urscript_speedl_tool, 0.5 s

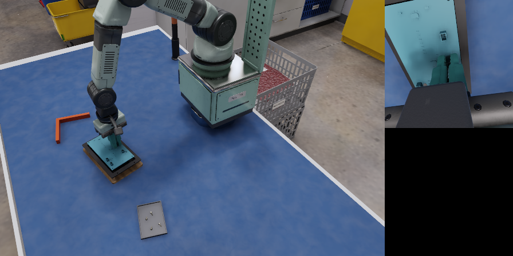R -276 782 747, 1 100 2, 73 -2 69, 7. Camera 1602, 0 69 72, 100 0 0

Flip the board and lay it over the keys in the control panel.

speedl(in_tool([0.000, 0.000, 0.015, 0.00, 0.00, 0.00]), a=5)
rq_move(255)
